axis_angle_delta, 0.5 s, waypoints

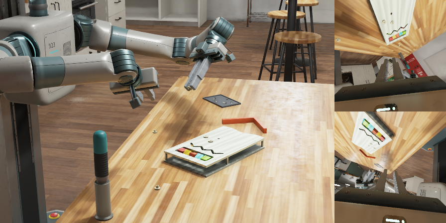R 534 -203 230, -8 82 -57, -96 -22 -18, 24. L 607 9 212, -19 -78 -60, 85 -43 30, 16. Base. Camera 1136 -1682 720, -32 89 -32, 94 34 -1

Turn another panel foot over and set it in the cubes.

right position: 5.4 -9.1 -8.4; rotation: -0.87 -0.30 0.39 36.9
left position: 7.8 0.1 -8.3; rotation: 0.74 -0.62 -0.28 38.5; gripper: 0.0
base: 0.0 0.0 0.0
